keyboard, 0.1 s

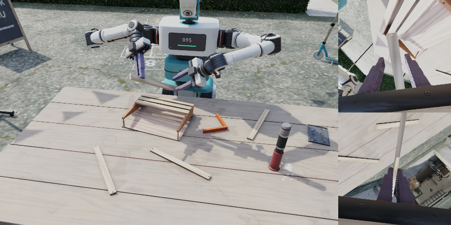R -126 556 1112, 13 61 -78, 70 -62 -37, 8. L 31 636 1186, -70 61 37, 13 61 -78, 48. Base. Camera 875, 0 56 83, 100 0 0

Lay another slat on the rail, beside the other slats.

R> x8 L> a2 f3 w1
